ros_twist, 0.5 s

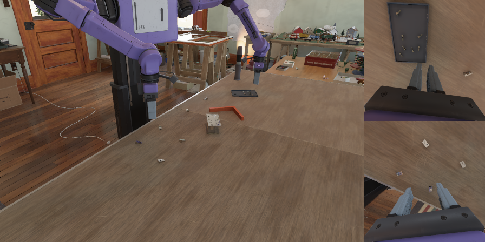R 434 -242 127, 0 0 -100, 82 -57 0, 60. L 387 556 63, 0 -1 -100, -58 81 0, 16. Base. Camera 1161 -746 524, -66 60 -45, 67 74 0

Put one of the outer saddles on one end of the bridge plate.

right_twist: {linear: {x: 0.000, y: 0.000, z: 0.000}, angular: {x: 0.00, y: 0.00, z: 0.00}}
right_gripper: {position: 0.060}
left_twist: {linear: {x: -0.062, y: 0.122, z: 0.002}, angular: {x: 0.00, y: 0.00, z: 0.61}}
left_gripper: {position: 0.037}
cmd_vel: {linear: {x: 0.000, y: 0.000}, angular: {z: 0.000}}
